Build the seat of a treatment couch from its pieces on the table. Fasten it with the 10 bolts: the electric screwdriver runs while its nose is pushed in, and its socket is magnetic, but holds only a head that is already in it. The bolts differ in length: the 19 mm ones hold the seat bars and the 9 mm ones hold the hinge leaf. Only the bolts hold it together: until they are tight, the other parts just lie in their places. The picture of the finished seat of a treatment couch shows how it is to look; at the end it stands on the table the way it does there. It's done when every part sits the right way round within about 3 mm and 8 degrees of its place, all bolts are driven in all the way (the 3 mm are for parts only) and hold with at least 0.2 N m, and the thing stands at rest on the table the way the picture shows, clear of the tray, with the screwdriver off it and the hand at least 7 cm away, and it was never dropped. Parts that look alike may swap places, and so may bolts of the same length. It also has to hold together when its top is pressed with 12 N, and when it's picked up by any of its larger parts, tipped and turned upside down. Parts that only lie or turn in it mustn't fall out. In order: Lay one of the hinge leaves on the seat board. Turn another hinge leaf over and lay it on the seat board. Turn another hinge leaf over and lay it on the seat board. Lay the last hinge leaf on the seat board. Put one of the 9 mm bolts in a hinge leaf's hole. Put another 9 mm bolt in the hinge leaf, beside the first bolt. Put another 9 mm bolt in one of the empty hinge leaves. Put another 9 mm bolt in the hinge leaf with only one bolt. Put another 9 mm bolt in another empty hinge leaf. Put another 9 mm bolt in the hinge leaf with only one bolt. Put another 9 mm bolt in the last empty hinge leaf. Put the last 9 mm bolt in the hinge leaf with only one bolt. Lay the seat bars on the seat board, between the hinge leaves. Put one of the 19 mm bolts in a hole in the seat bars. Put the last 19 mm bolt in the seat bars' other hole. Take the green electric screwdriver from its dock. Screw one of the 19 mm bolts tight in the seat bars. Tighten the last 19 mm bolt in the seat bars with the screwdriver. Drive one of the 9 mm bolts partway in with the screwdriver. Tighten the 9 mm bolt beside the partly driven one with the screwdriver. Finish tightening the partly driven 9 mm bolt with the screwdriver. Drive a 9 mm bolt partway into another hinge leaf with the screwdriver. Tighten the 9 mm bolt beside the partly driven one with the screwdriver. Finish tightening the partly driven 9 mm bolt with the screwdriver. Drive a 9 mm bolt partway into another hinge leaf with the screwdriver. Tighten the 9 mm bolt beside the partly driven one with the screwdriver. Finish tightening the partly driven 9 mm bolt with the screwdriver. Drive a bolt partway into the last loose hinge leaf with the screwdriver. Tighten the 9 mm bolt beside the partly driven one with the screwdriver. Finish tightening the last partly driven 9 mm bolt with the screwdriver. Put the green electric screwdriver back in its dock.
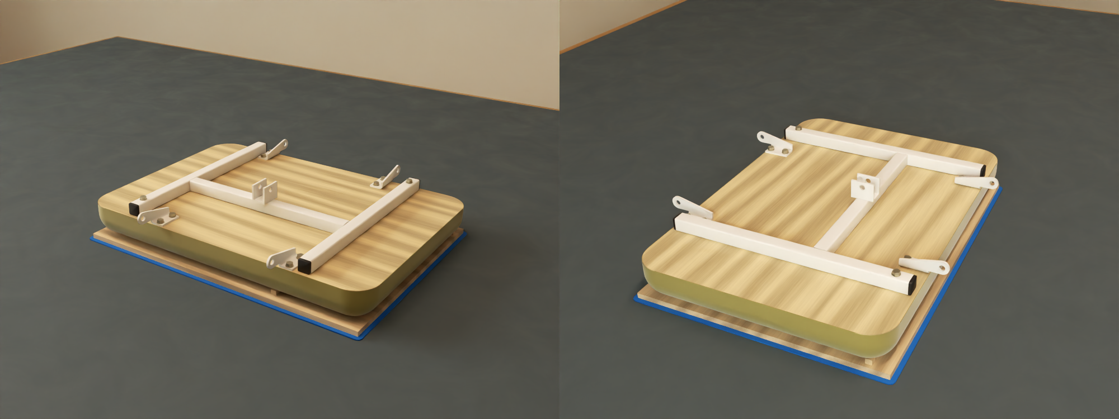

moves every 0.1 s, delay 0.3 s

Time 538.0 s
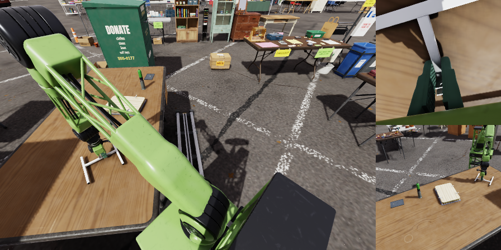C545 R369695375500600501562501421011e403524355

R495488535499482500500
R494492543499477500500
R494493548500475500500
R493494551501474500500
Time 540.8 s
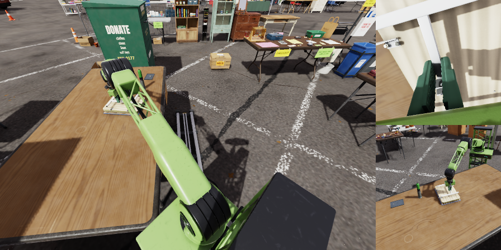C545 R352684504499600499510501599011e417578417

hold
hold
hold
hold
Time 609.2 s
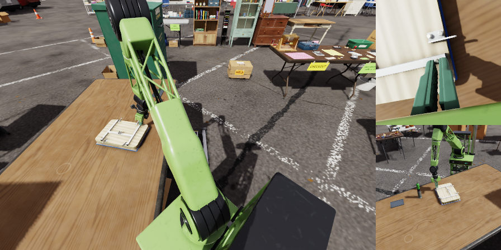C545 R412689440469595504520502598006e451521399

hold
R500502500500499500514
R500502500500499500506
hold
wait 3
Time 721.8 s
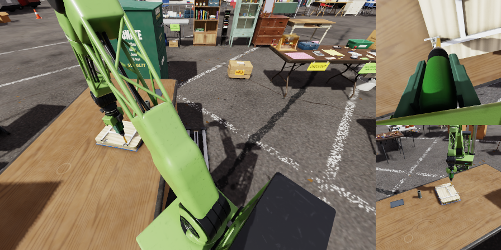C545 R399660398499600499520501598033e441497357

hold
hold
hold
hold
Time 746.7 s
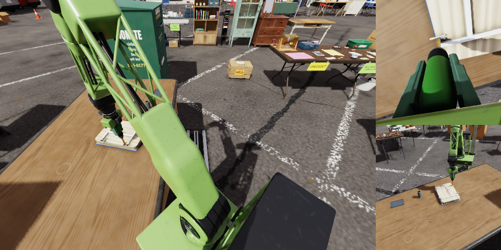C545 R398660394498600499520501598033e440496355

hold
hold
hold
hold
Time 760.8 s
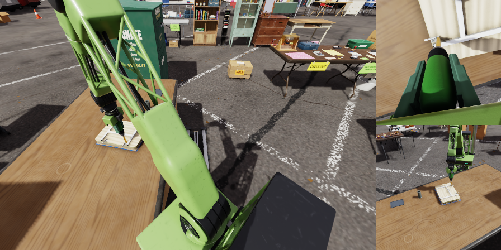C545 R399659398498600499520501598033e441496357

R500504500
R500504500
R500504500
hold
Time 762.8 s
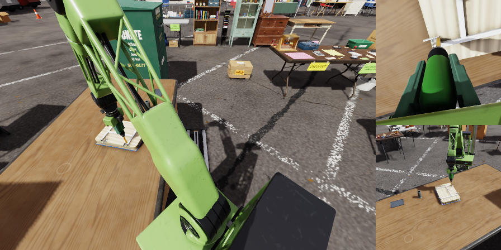C545 R399661398499600499520501598033e440497358

R499503500
hold
hold
hold
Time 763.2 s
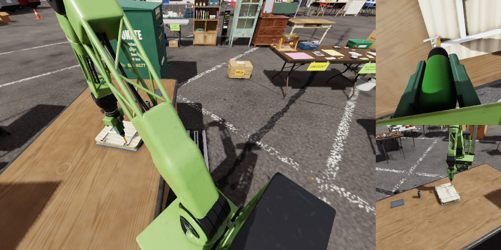C545 R399661398499600499520501598033e440497358

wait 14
R500501500
hold
R500500500
hold
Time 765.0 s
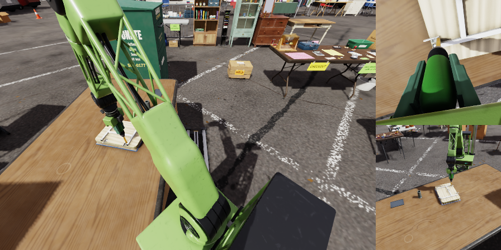C545 R399661398499600499520501598033e440497358

hold
hold
hold
hold
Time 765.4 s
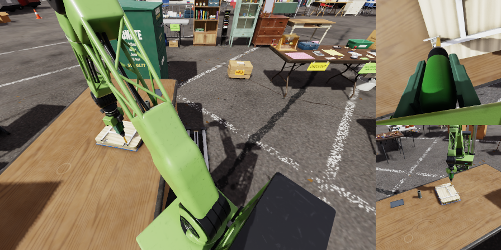C545 R399660398499600499520501598033e441497357

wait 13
R499501500
hold
R500500500
R500498500
R500495500
R499492501
R499487504
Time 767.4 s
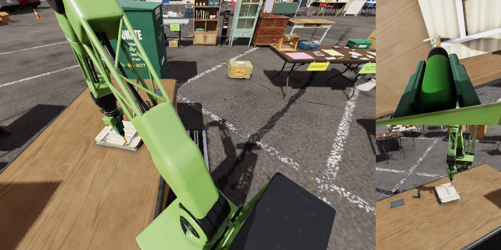C545 R399660398499600499520501598033e441497357

R500482510
R501481520
R501485532
R501492542
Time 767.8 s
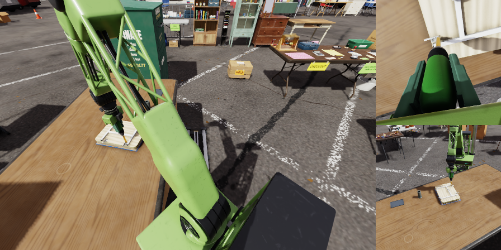C545 R399656399499600499520501598033e444495356

R502497546
R503499547
R502500547
R502501546
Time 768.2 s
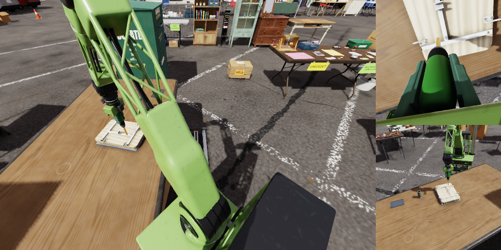C545 R399651411499600499520501598033e446495360

R501505543
R501508536
R501508523
R500505511
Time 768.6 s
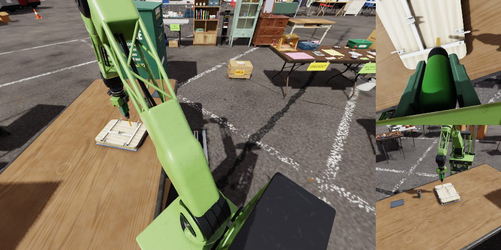C545 R400652433499600499520502598033e447503374

R500502503
hold
hold
hold
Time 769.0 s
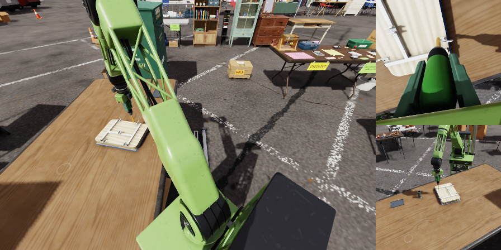C545 R400655442499600499520501598033e447506379

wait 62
R501500499
R503502499
R505505498
R506507498
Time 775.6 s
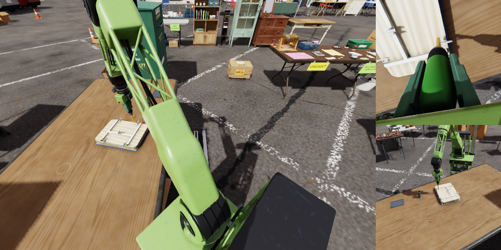C545 R400655442499600499520501598033e447506379

R504506498
R501505500
R500503500
R500502500
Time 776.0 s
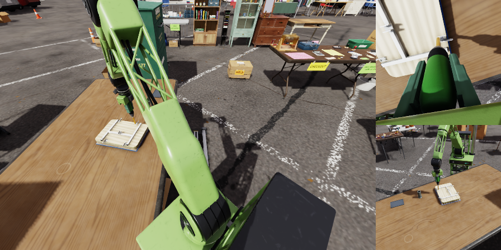C545 R402658441499600499520501598033e447507379

R501501500
R500501501
hold
hold
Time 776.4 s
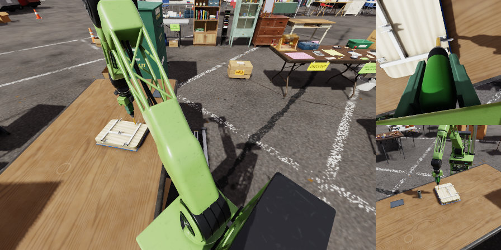C545 R402659441499600499520501598033e447508380

hold
R500501501
hold
hold
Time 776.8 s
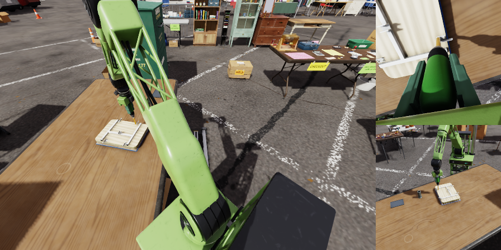C545 R402659441499600499520501598033e446508380

hold
hold
hold
hold
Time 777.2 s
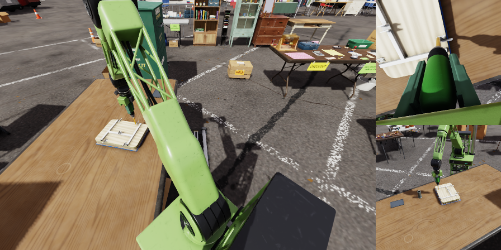C545 R402659442499600499520501598033e447508381

hold
hold
hold
hold
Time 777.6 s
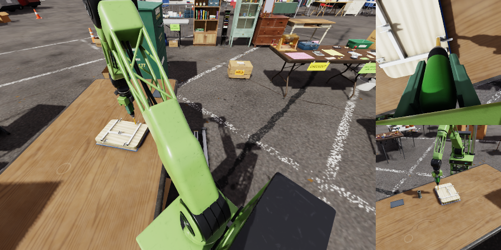C545 R402659442499600499520501598033e446508381

hold
hold
hold
hold
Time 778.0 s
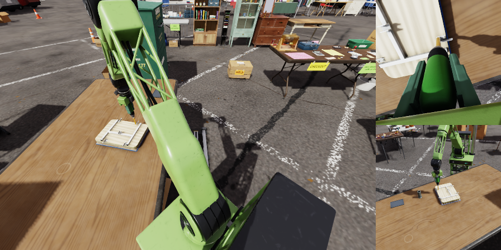C545 R402659442499600499520501598033e446508381

hold
R499502500
hold
R499503501
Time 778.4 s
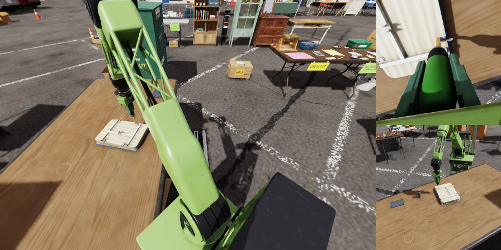C545 R402659442499600499520501598033e446508381

R499504501
hold
hold
hold
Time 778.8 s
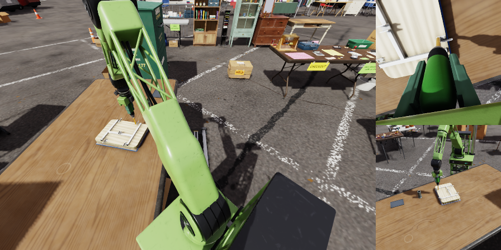C545 R402659442499600499520501598033e446508381

hold
R500502500
hold
hold
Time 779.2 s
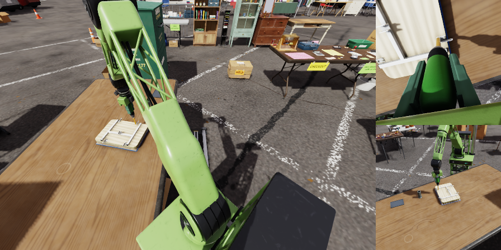C545 R402660442499600499520501598033e446508381

R500501500
hold
R500500500
hold
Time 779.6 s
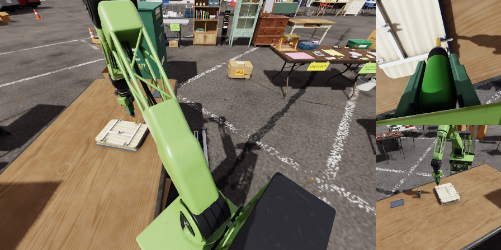C545 R402660442499600499520501598033e446508381

hold
hold
hold
hold
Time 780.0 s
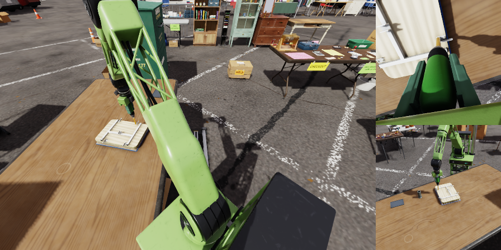C545 R402659442499600499520501598033e446508381

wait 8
R500500500
R500498500
R499498501
hold
hold
R500499500
R500500500
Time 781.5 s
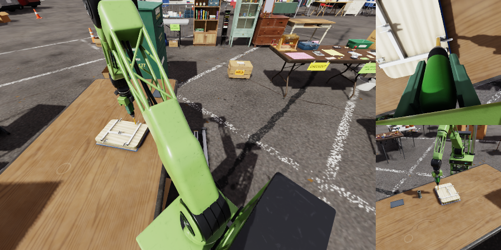C545 R402659442499600499520501598033e446508381

hold
hold
R499501500
hold
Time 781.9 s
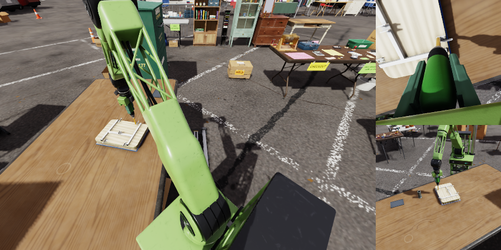C545 R402659442499600499520501598033e446508381

hold
hold
hold
hold
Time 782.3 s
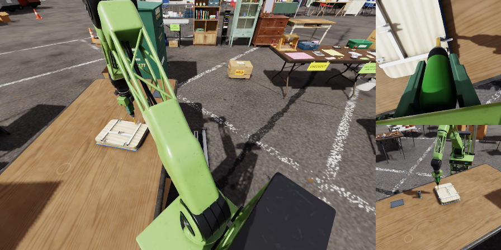C545 R402659442499600499520501598033e446508381

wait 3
R500499500
R499498500
R499498501
hold
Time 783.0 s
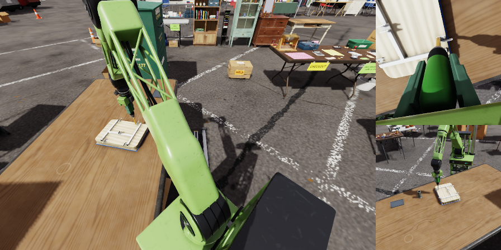C545 R402659442499600499520501598033e446508380

R499499501
hold
R499500501
R499501501
